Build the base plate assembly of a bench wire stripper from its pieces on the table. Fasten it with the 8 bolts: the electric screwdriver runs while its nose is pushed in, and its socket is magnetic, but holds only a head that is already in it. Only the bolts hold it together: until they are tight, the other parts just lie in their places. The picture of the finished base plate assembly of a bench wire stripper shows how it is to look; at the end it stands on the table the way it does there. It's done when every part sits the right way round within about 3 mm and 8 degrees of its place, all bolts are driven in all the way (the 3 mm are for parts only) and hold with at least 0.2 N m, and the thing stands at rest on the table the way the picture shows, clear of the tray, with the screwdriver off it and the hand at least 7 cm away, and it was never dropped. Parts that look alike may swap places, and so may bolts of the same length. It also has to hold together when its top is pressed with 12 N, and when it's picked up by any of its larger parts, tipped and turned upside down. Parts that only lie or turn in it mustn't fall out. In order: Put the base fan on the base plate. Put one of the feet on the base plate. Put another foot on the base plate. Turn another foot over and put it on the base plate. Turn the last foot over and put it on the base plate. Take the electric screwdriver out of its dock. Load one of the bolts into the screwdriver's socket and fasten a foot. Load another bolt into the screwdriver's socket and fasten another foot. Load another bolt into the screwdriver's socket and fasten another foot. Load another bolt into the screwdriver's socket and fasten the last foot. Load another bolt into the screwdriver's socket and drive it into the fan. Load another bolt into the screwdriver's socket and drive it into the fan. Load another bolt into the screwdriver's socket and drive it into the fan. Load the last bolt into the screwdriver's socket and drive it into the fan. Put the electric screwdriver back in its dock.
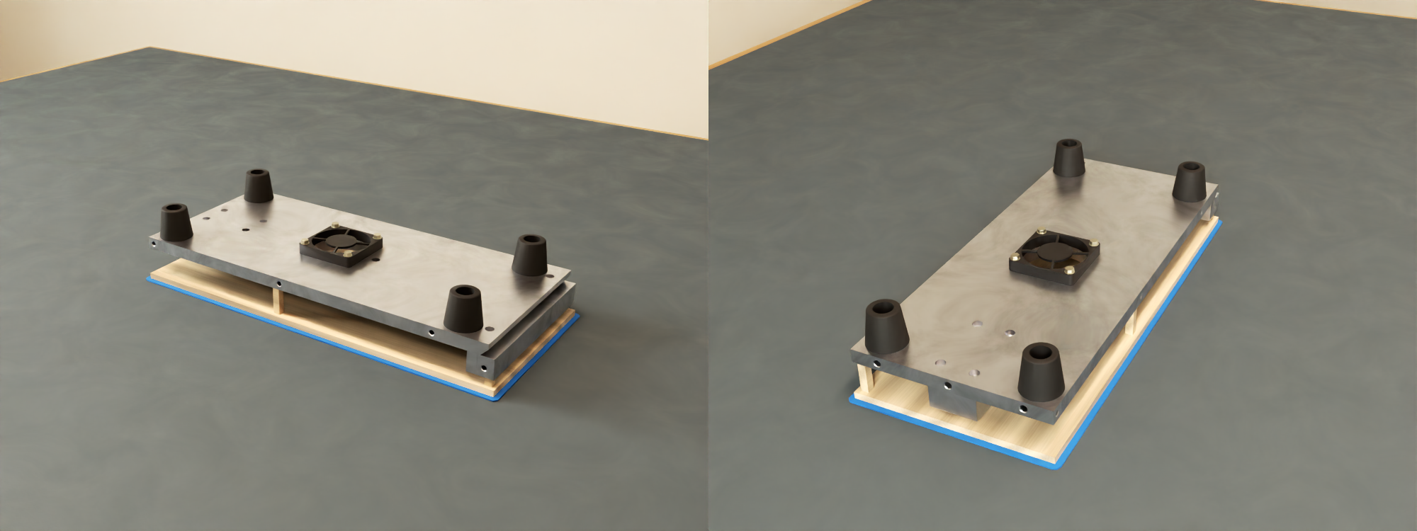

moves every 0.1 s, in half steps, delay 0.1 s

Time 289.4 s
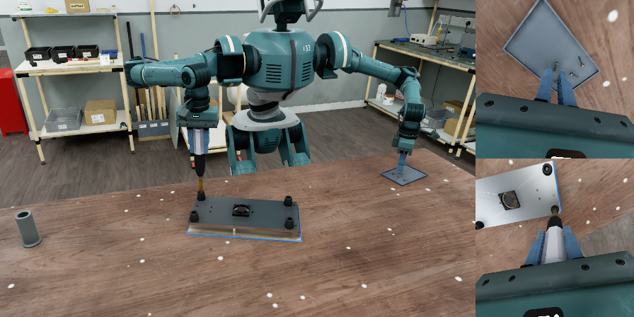C528 R474611474499600500400499506029e422567526 L652654531501600500456500410012e670589603

hold
hold
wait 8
L499502498500500500503
L497506499
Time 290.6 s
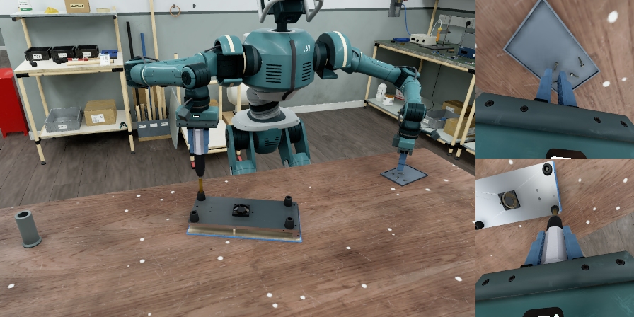C528 R474611474499600500400499506029e422567526 L652654531501600500456500410012e670589603

L498514501500502500500
L500518500500502500497
L500518500500502500500
L500514500
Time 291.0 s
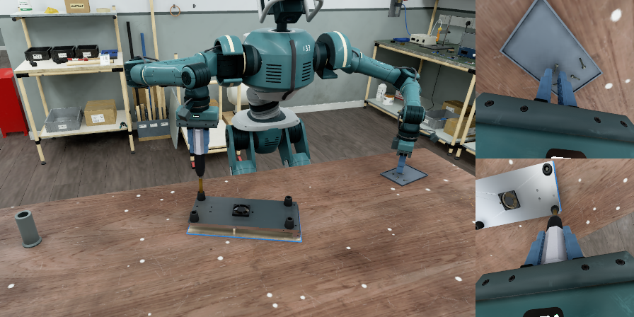C528 R474611474499600500400499506029e422567526 L652657531501600500456500410012e670590603

L499510498
L499508498
L500508500
L500506500500500500503
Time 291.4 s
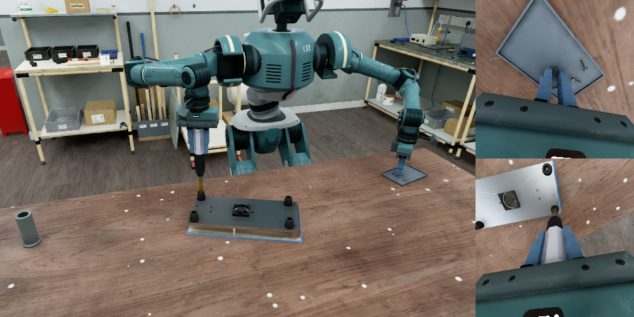C528 R474611474499600500400499506029e422567526 L652659531501600500455500411012e670591602

hold
L500504500502500499497
hold
L499502498500500500497
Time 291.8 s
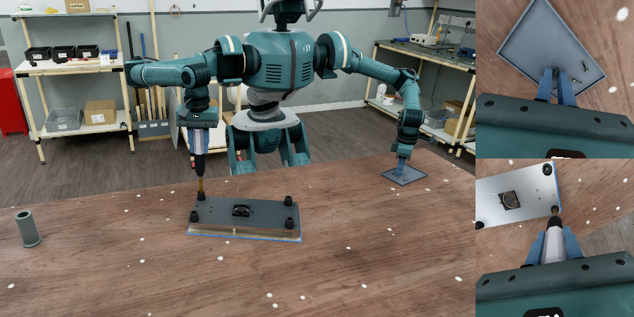C528 R474611474499600499400499506029e422567526 L652659531501600501455501411011e670591602

hold
L500500500500500500497
hold
hold
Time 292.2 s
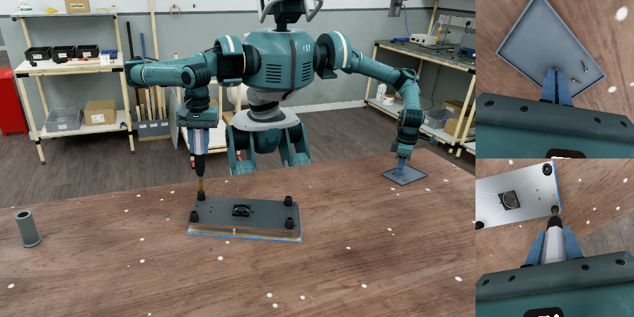C528 R474611474499600500400499506029e422567526 L652659531501600500455501411002e670591602

L500502500
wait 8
Le494522506
hold
hold
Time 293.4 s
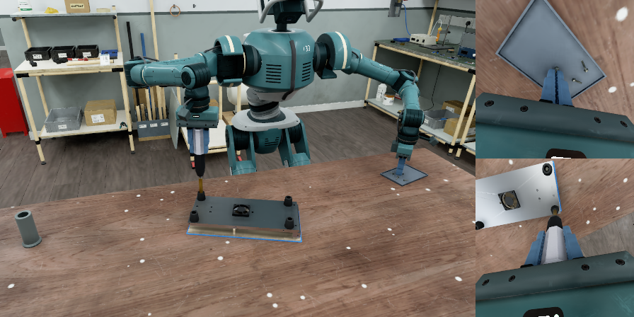C528 R474611474499600500400499506029e422567526 L652659531501600500455501411002e669593603

hold
R500502500 L499490498501502502500
R502492499 L499470496499504503500
R500484500 L494456494499508504500
R500478500 L488456495500512506500
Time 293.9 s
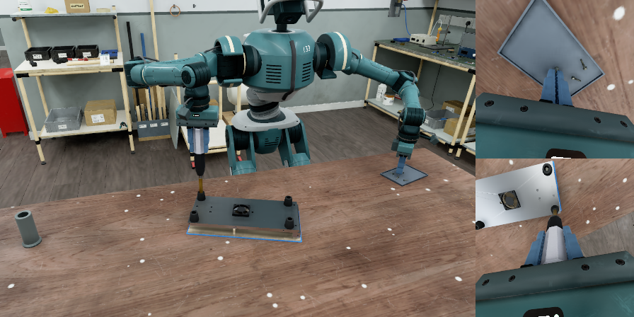C528 R474610474499600500400499506029e422568526 L652657531500600500454500411002e669593603

R501460502 L481464493499518509500
R504442501 L475476489497526516500
R504424501 L465484482495538523500
R501412497 L455486477492548528500
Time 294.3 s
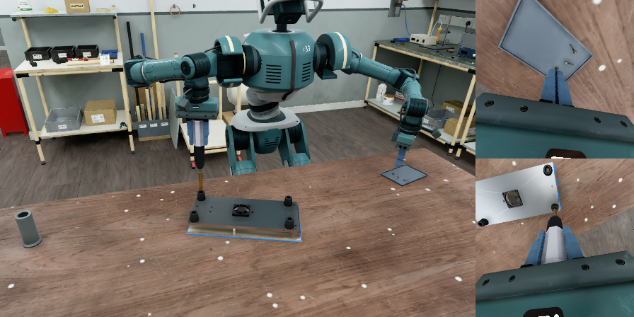C528 R474603474499600500400499506029e422566525 L648649529493600500443496418002e670592602

R510410499 L441484475489558531500
R527416504e523462474 L430484472486564536500
R552436511e528452474 L423484468479568540500
R576462515e531452473 L420484467472570543500
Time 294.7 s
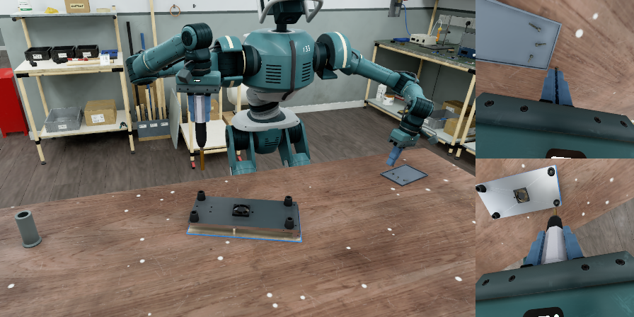C528 R476587474499600500400499506029e427561520 L638647524474596500421478443002e668595597

R590486519e537456471 L421484469465568543500
R595496520 L419480465462566544500
R597500521 L418482465457564543500
R599500521 L420478467451558543500
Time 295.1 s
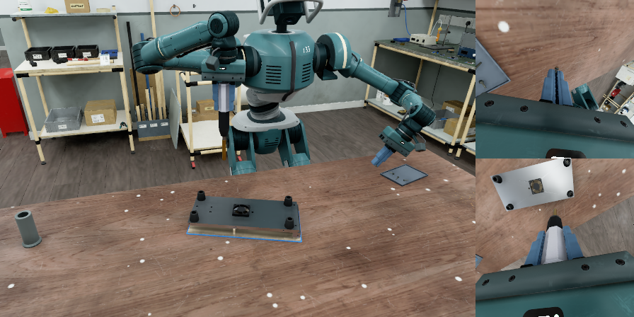C528 R494580478498600500400498506029e434552513 L618643515442582501418442501002e664603589

R602500522e561474460 L420478467445554545500
R602500522 L423480468443550545500
R600500523 L424478466439544545500
R601500527 L423478464435540546500
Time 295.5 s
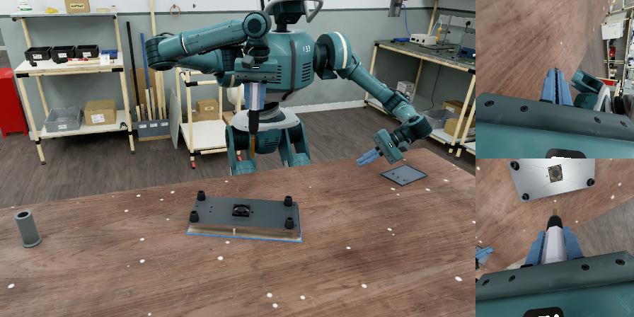C528 R515580483498600499400498506029e447547505 L601637508420560502451431554002e657612582

R601500528 L426474465432534545500
R603500526 L429474468434526542500
R602500524e588478480 L436476470437520539500
R604500523 L443478472442514535500
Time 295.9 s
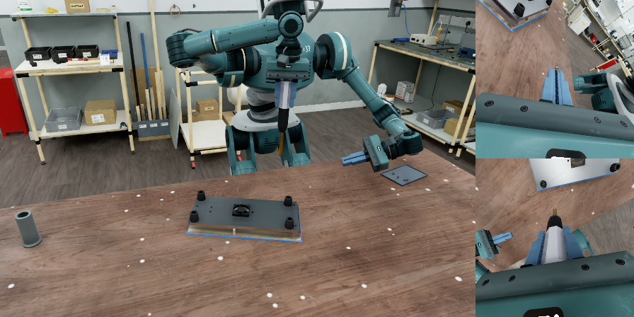C528 R534581488498600500400498506029e465543498 L587632501406535503485452587002e645621575

R599500521 L455482477452510528500
R598498519 L465486482463508522500
R592498517 L473488488472506517500
R585498517 L482492491483502512500
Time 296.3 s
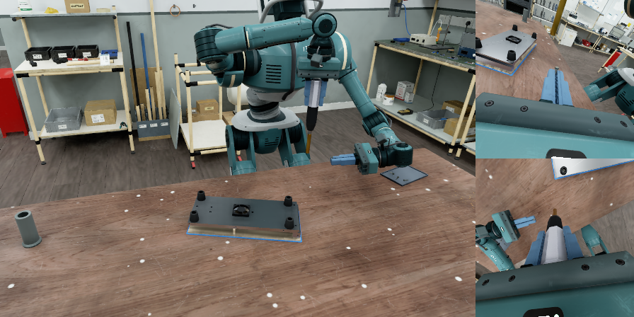C528 R556581492499600500400499506029e485540496 L576628496401513503502488599002e635626569

R568498514 L490496495489500506500
R541498510
R518498503
R504498501
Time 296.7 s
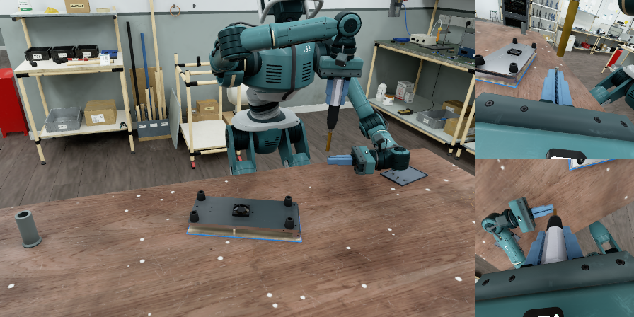C528 R572581496498600500400498506029e499539497 L573626495400506504504500600002e632627568

hold
L500500500500502500500
hold
hold
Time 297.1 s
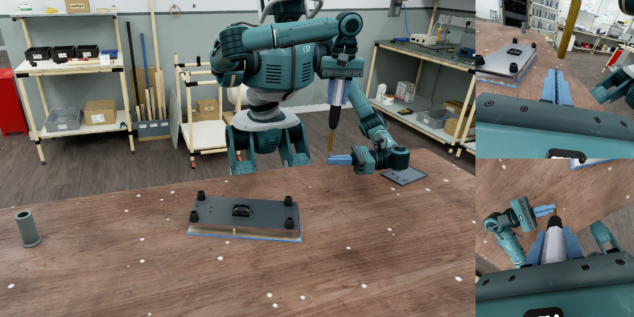C528 R573581496499600500400499506029e499539497 L573626495400506504504500600002e632627568

R500498500
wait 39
R500500500
R501504497
R501512497
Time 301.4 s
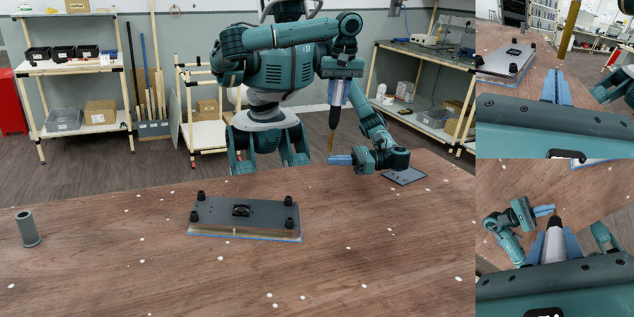C528 R573581496499600500400499506029e499539497 L572626494400506505505500600002e632627567

R500516500
R500520500
R500520500
R500520500
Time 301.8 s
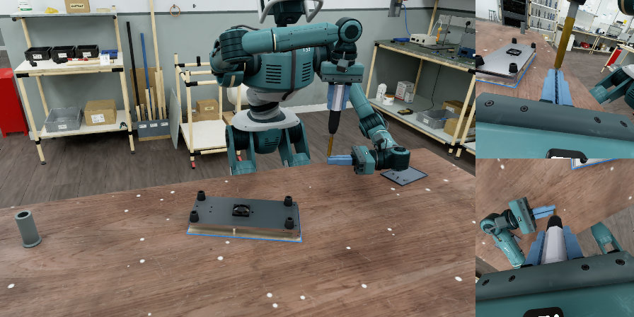C528 R574585496499600500400499506029e499541496 L572626494400506505505500600002e632627567

R500518500
R500514500
R500506500
hold
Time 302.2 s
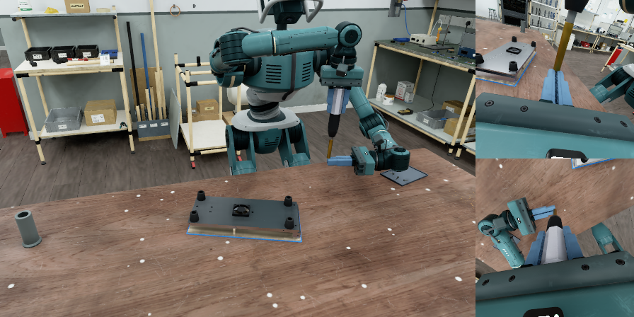C528 R574588496499600500400499506029e499542496 L573627495400507505505500600003e632627567

R500506500
hold
hold
hold
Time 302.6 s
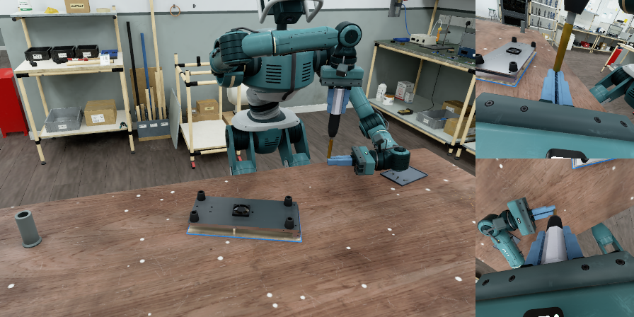C528 R574588496499600500400499506029e499542496 L573627494400507505505500600003e632627567

hold
R498508501
hold
hold
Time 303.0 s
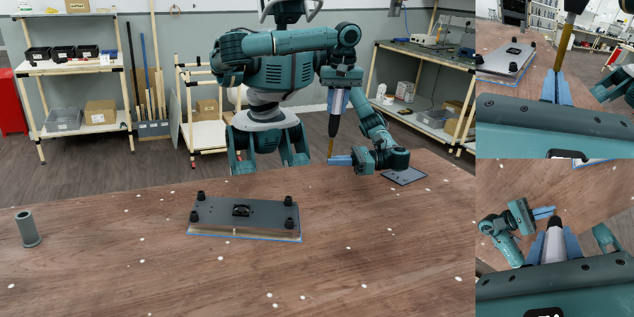C528 R574588496499600500400499506029e499542496 L572627494400507505505500600003e632627567

hold
hold
hold
hold
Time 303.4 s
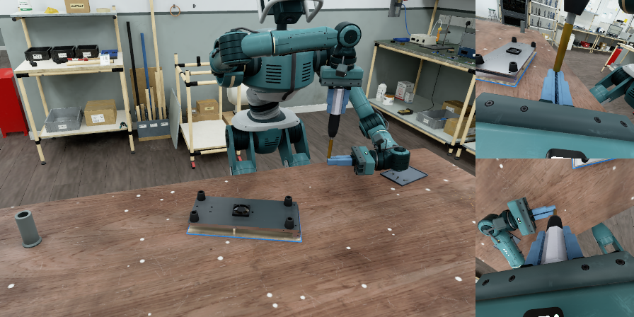C528 R574588496499600500400499506029e499542496 L572627494400507505505500600003e632627567

Re501512497
hold
hold
hold
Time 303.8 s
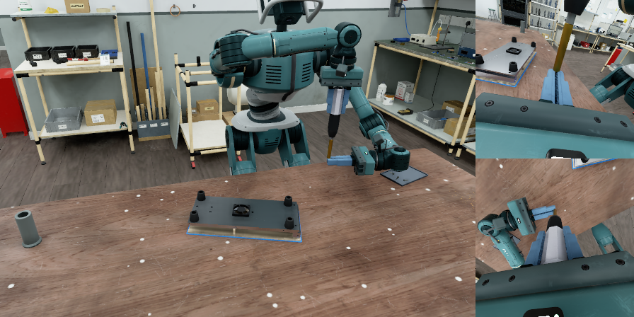C528 R573588496499600499400499506029e499543496 L572627494400507505505500600003e632627567

hold
hold
hold
hold
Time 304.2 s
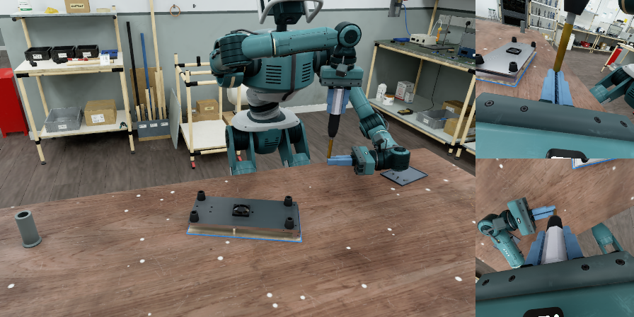C528 R573588496499600500400499506029e499543496 L572627494400507505505500600003e632627567

hold
hold
hold
hold
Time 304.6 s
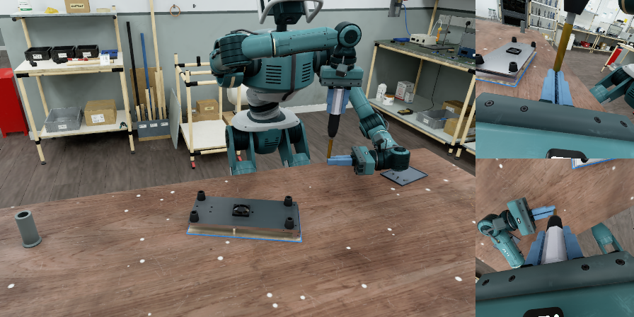C528 R573588496499600500400499506029e499543496 L572627495400507505505500600003e632627567

hold
hold
hold
hold
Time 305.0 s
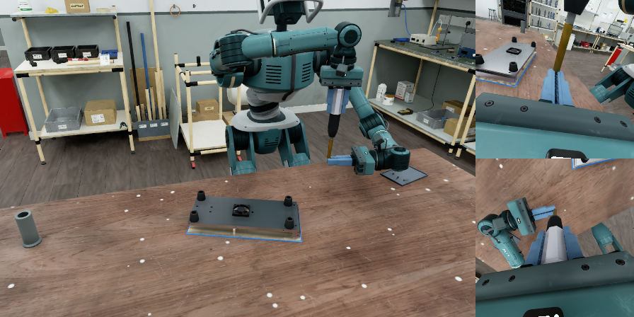C528 R573588496499600500400499506029e499543496 L572627494400507505505500600003e632627567

R500498500
R500490500 L500496500501498502511
R500492500
L501500502501500502500
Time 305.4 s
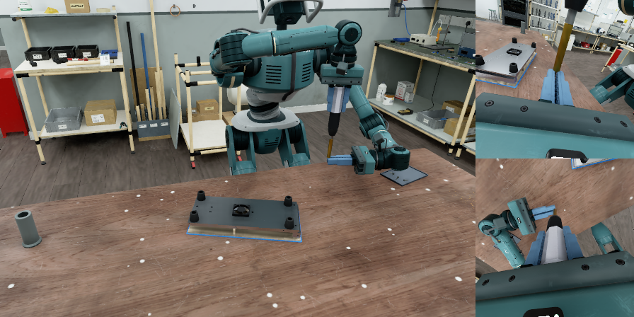C528 R573586495499600499400499506029e499543496 L572626494400507505505500600008e632627567

R499498503
R498498501 L502502499
R485498492 L520500498
R469502481 L545498496500500500497
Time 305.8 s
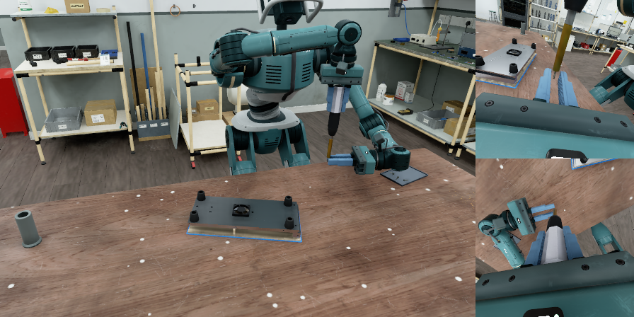C528 R573586495499600500400499506029e499543496 L573626494400506505505500600014e632627567

R445504467 L558498496507498496500
R428506458 L557500501515498493500
R420506454 L544504505529496486500
R418508455 L532508509544492480500
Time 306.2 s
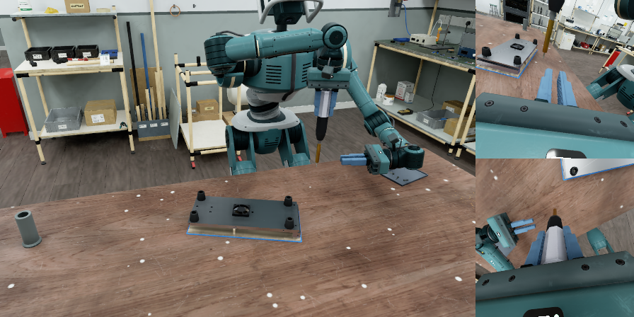C528 R563588489499600499400499506029e489544494 L583626494400508504504495600011e636624567

R419508457 L531510513557490473500
R418506459 L537514518566488470500
R419506457 L542516520574480468500
R421504456 L543514522575474465500
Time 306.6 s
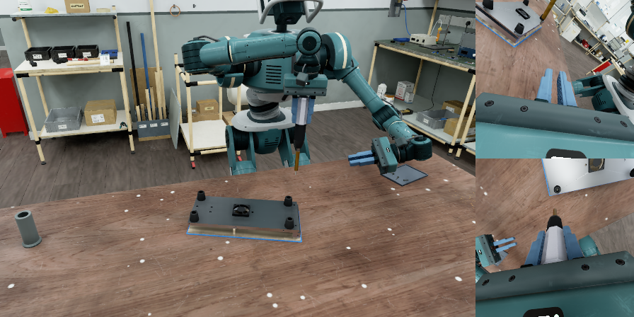C528 R543590479499600500400499506029e473548495 L592629497404527504490451587011e644620570

R425506455 L543512522575470465500
R424508453 L545512521573466466500e536466520
R422508452 L545514521571462465500
R418504453 L545516521569458465500
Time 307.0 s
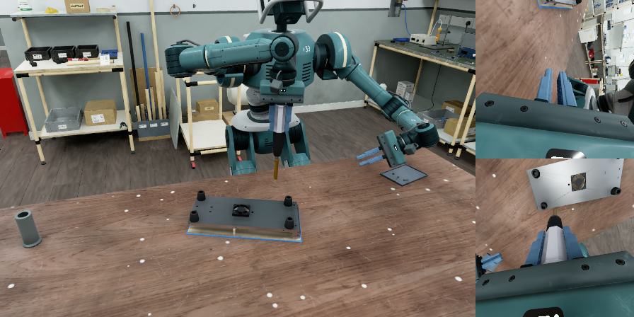C528 R527592469499600500400499506029e461551497 L601632501413549503457421544011e654612575

R421504456 L544516520565452467500
R421506456 L546514519564448465500
R423508457 L544514520560446466500
R426510461 L545512521557444467500
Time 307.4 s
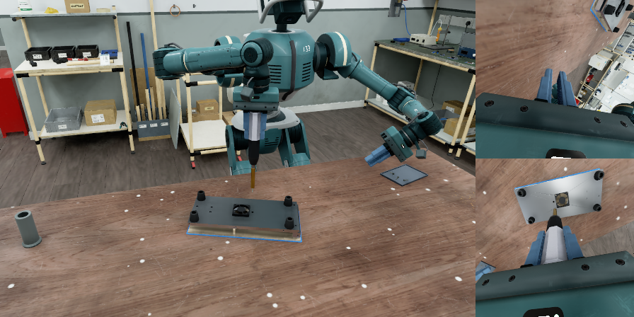C528 R510593459499600500400499506029e451554501 L611636506427568502432428487011e660605580

R444520470 L547512521553440468500
R466534479e483510507 L548510520550434467500
R486544490 L548510518546432466500e516476516
R495542497 L546512519544430467500
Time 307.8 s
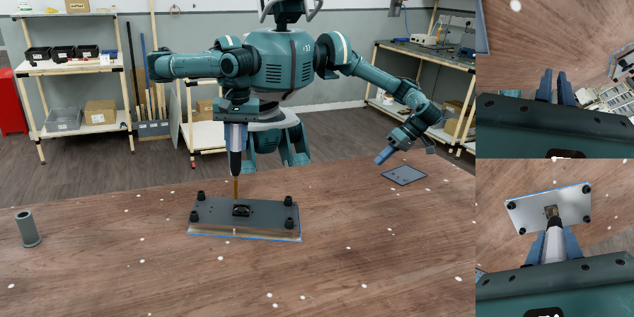C528 R500599453499600500400499506029e446556503 L621638511444583501438459433011e665598584

R498526501 L544512520540428468500
R498506501 L546508519532426469500
L547510521529424467500
L547510521528422468500
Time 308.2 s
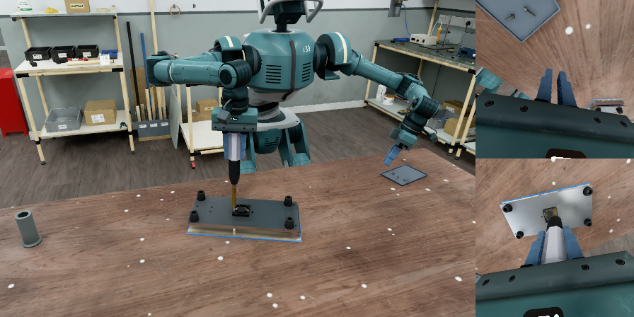C528 R499604453499600500400499506029e445559503 L630640515462592501470489405011e668594587

L544508520522422470500
L542510520514426470500
L536510516509432474500
L529512512507442477500
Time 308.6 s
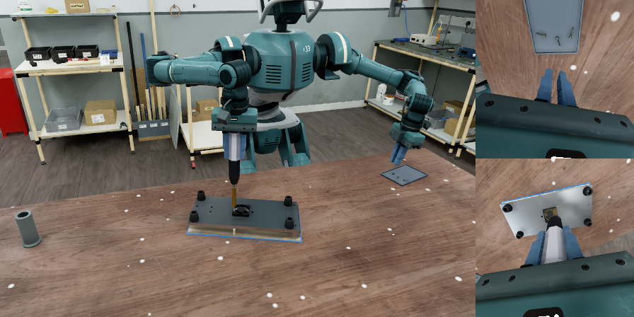C528 R499604453499600500400499506029e445559503 L640642520486599500531505405011e669591590

L522526510507452481500
L520544508504462486500
L512550505501474491500
L505546503500482494500
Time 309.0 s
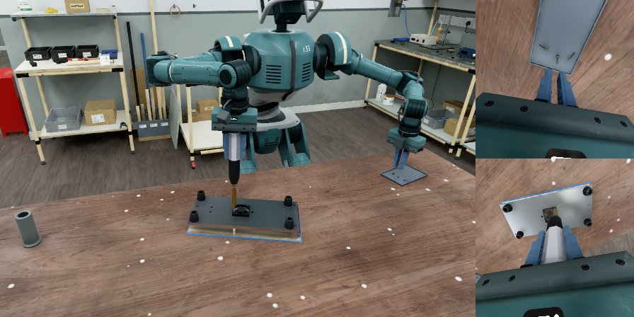C528 R499604453499600500400499506029e445559503 L644649522498600501561502421011e669592591

L500528500
L498512501499498498500
hold
hold
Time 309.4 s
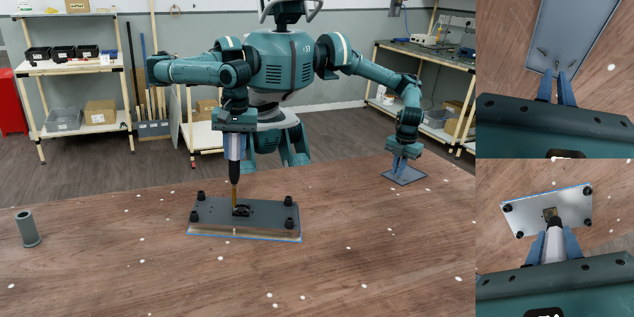C528 R499604453499600500400499506029e445559503 L644654522500600501565501424011e668594591

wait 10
R501498502
R501502502
R499504504
R499504503
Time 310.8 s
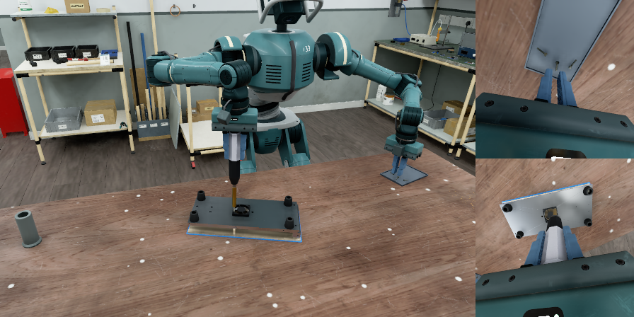C528 R499605453499600500400499506029e445559503 L644654522500600501565501424011e668594591

R501504502
R500506500
R500508500
R500508500
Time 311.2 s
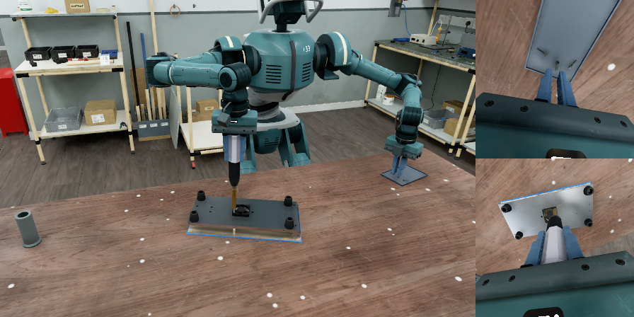C528 R499606453499600500400499506029e445560504 L644654522500600501565501424011e668594591

R501508502
R501510502
hold
hold
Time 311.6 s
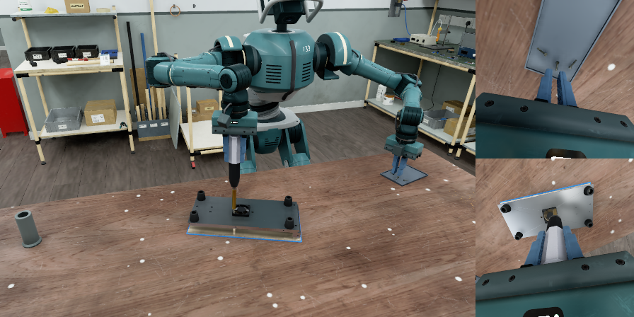C528 R499607454499600499400499506029e444560504 L644654522500600501565501424011e668594591

hold
R500508500
hold
R500508500
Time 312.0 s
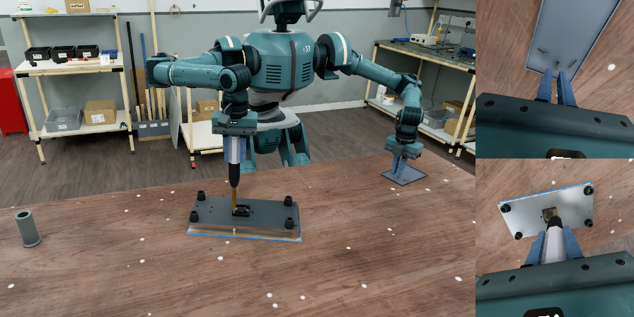C528 R499607454499600499400499506029e444560504 L644654522500600501565501424011e668594591

hold
hold
R500508500
hold
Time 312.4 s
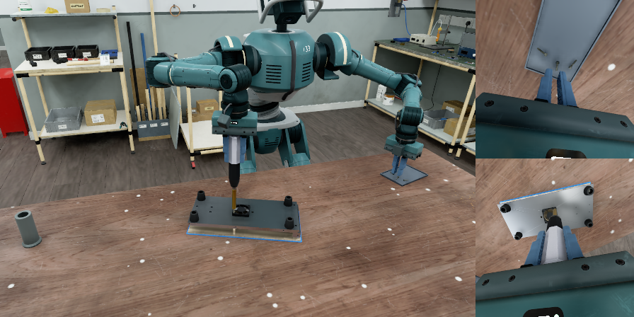C528 R499607454499600499400499506029e444560504 L644654522500600501565501424011e668594591

hold
hold
hold
Re501544496
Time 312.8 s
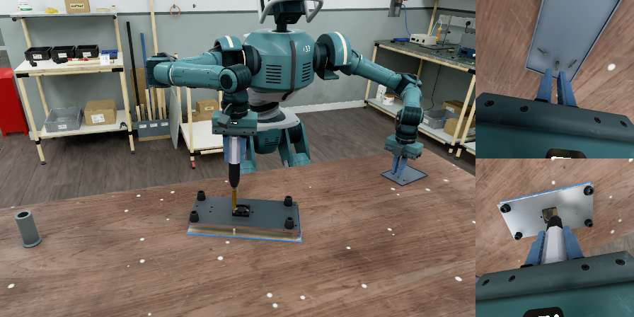C528 R499607454498600499400499506029e444560504 L644654522500600501565501424011e668594591

hold
R497512499
R499508498
hold
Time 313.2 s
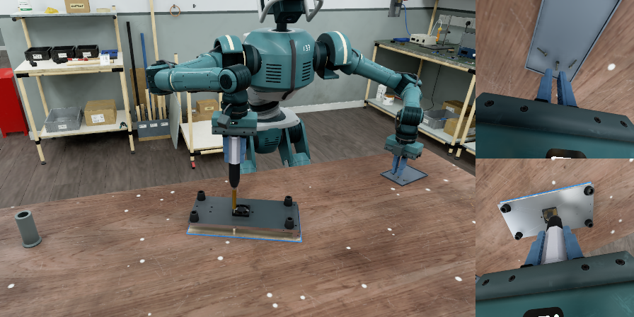C528 R499607454499600499400499506029e445565503 L644654522500600501565501424011e668594591

hold
R501508502
R499508503
R497510503
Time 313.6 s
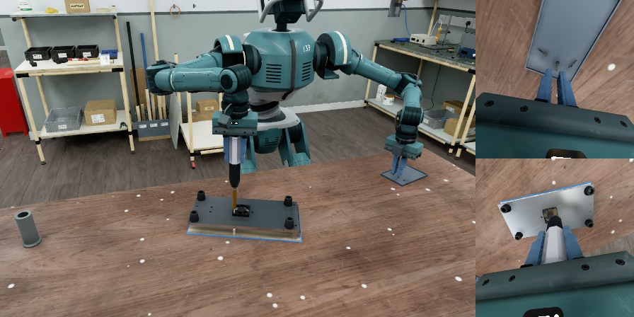C528 R500607454499600499400499506029e445565503 L644654522500600501565501424011e668594591

R496510501
R496508499
R497508499
hold
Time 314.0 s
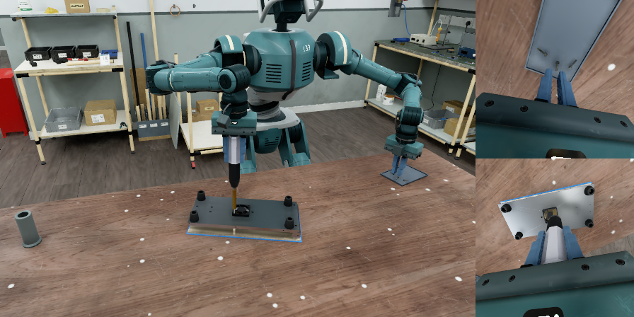C528 R499607454500600499400500506029e444565503 L644654523500600501565501424011e668594591

R500510500
hold
hold
hold
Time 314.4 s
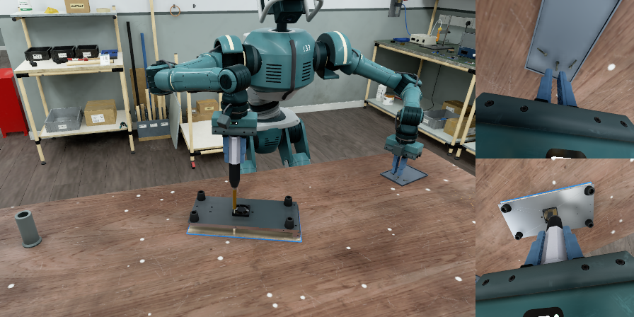C528 R499607454499600499400499506029e445565503 L644654523500600501565501424011e668594591

hold
Re503526497
hold
R498500501
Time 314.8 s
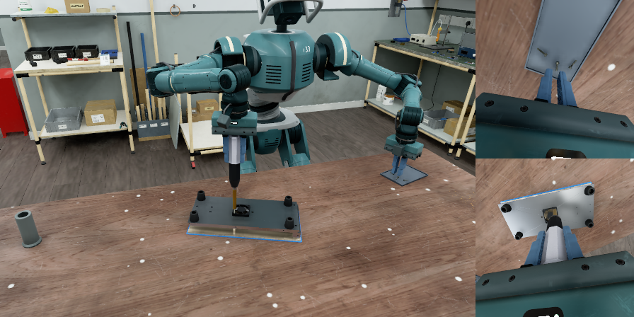C528 R499607454499600499400499506029e445567503 L644654523500600501565501424011e668595591

R499486498
R499488498
R500490500
R501494502
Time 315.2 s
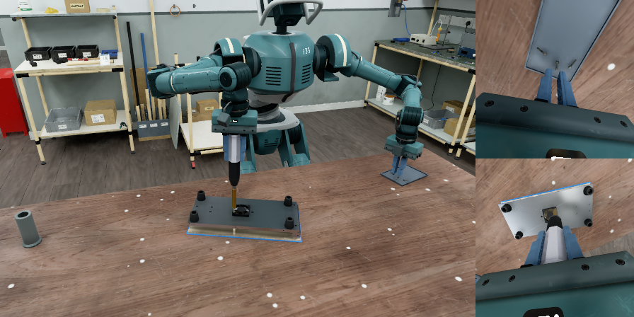C528 R499606453499600500400499506029e446568502 L644654522500600501565501424011e668595591

L500500500
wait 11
R498500501
hold
R498500501
